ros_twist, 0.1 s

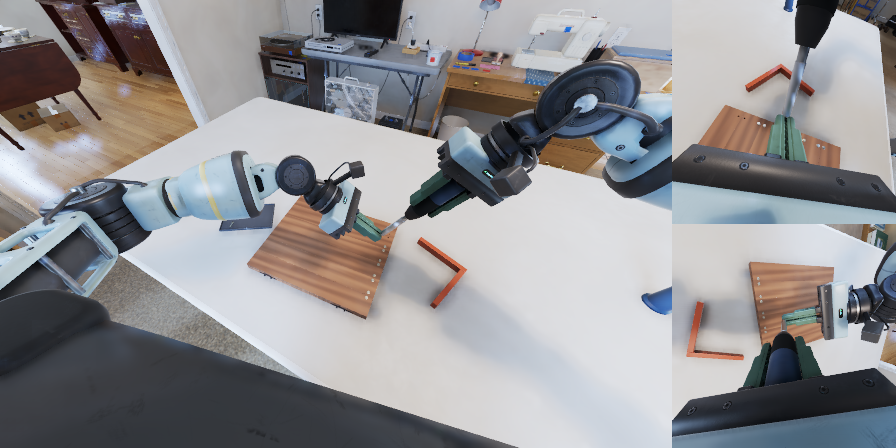R 512 -65 985, 0 50 -86, 0 86 50, 32. L 510 9 877, 0 -79 -61, -100 0 0, 2. Base. Head 14 50. Camera 203 19 1263, 62 16 -77, 24 -97 0

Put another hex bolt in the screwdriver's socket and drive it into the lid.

right_twist: {linear: {x: 0.002, y: 0.005, z: -0.005}, angular: {x: 0.00, y: 0.00, z: 0.00}}
right_gripper: {position: 0.000}
left_twist: {linear: {x: 0.000, y: 0.000, z: 0.000}, angular: {x: 0.00, y: 0.00, z: 0.00}}
left_gripper: {position: 0.000}
cmd_vel: {linear: {x: 0.000, y: 0.000}, angular: {z: 0.00}}
head: {pan: 0.00, tilt: 0.00}
